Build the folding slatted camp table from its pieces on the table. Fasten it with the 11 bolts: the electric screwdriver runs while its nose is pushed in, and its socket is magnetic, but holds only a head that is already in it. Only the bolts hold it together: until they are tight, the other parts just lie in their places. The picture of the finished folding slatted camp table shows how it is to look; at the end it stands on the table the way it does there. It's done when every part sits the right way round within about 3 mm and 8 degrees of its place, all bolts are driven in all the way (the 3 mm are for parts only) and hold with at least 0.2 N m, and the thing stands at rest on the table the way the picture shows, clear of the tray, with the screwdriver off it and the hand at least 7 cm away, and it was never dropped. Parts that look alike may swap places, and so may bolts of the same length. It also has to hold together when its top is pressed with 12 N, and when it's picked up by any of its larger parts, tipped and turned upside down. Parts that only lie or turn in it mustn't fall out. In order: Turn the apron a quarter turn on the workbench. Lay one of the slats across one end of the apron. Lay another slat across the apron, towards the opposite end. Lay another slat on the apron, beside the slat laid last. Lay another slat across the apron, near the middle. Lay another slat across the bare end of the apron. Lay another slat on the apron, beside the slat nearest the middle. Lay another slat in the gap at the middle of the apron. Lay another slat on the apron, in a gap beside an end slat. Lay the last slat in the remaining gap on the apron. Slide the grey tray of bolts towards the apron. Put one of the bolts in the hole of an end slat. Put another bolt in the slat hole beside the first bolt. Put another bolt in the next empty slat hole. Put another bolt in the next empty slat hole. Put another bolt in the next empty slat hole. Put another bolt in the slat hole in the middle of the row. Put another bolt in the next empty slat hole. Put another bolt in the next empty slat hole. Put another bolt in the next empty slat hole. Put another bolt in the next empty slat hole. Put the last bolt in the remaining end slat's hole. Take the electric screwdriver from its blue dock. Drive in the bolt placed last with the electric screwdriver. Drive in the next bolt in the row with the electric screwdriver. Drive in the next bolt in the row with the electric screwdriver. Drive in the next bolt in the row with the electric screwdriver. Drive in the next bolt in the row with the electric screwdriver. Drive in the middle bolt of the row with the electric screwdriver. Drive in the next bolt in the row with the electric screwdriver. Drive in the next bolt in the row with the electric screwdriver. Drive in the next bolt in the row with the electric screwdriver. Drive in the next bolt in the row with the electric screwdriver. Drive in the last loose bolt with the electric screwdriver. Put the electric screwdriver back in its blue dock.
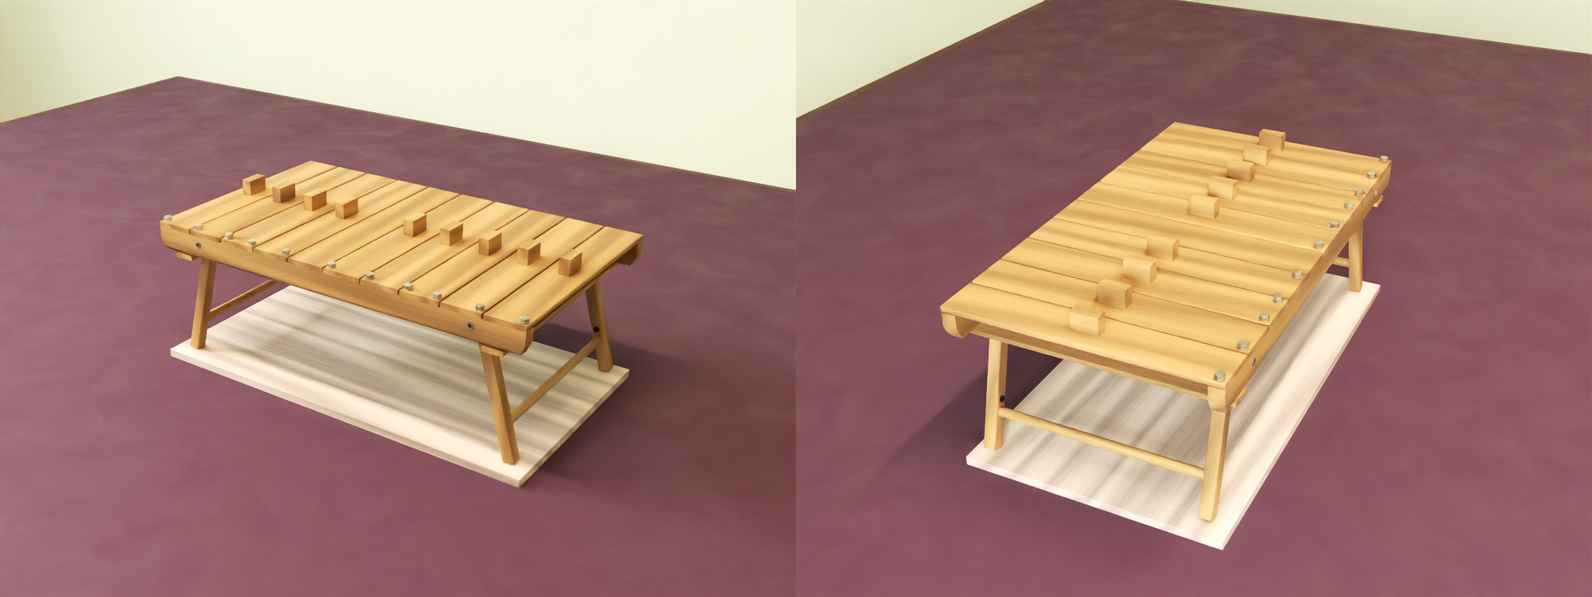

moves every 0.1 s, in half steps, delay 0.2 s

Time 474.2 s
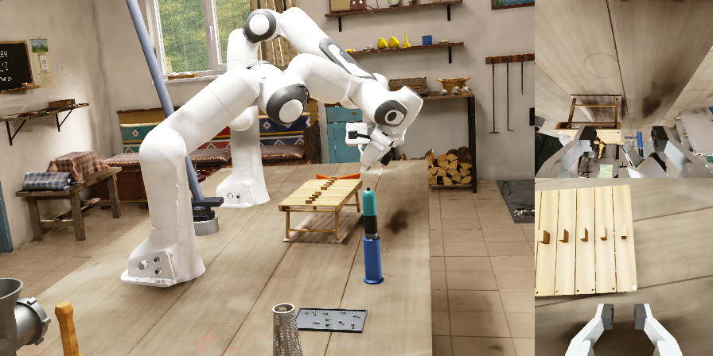C513 R569607729446581522543504590022e501532653 L585608773485591461593500464060e501487804

R478434419482530510500
R479436421482528510500
R477438421480528510500
R476442417480530512500
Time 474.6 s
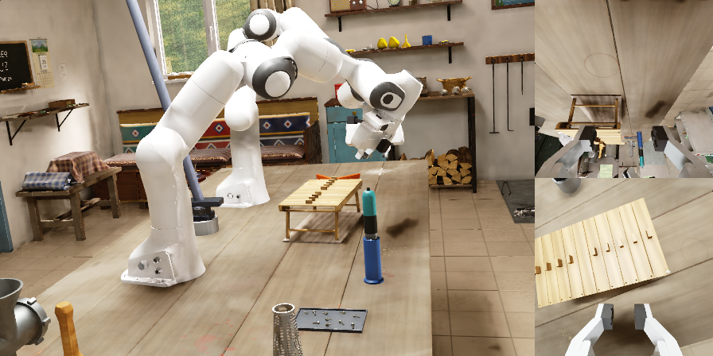C513 R565594713446581522560519577022e494516644 L585608773485591461593500464060e502487804

R478446415480530512500
R477452411478532513500
R475456411476532513500
R474462409478532513500
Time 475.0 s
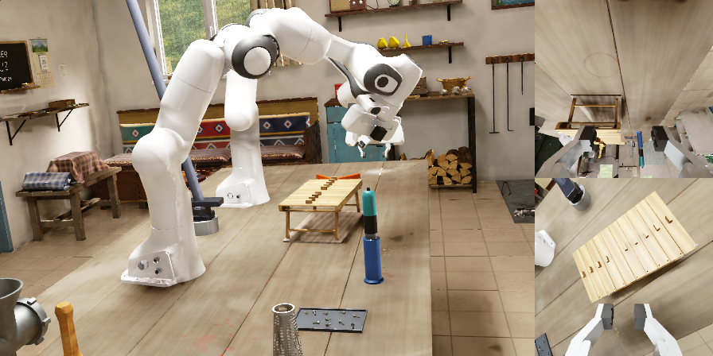C513 R560582696445580523573534559022e485504637 L585608773485591461593500464060e502487804

R474470409478532513500
R474476405476534513500
R473482403474534514500
R473486402474534514500
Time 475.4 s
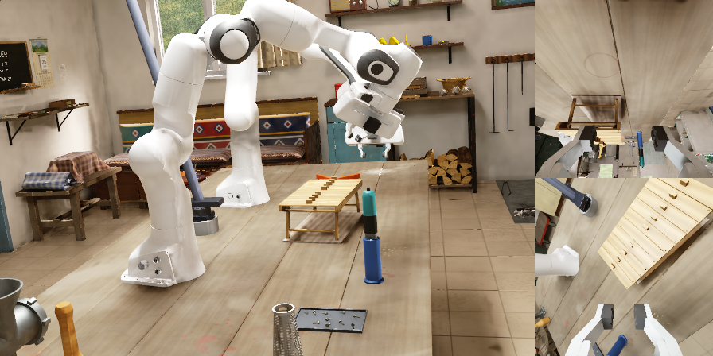C513 R554574677443579524581548533022e475496634 L585608773485591461593500464060e502487804

R473492403476534513500
R472496406476534513500
R473500403474532514500
R473500403474532514500
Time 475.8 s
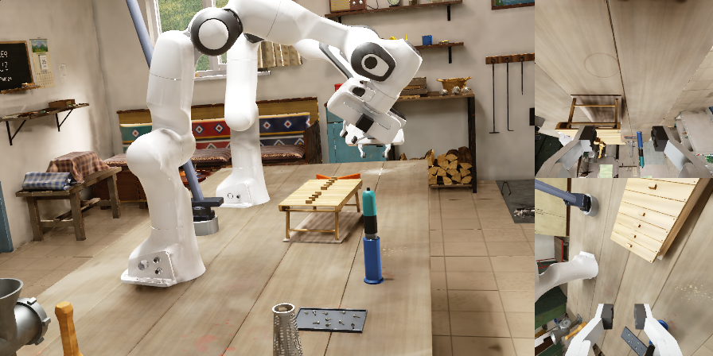C513 R549571657442578524580559502022e468492631 L585608773485591461593500464060e502487804

R473502403474532514500
R474500405474532514500
R474502405474534514500
R474500405474534514500
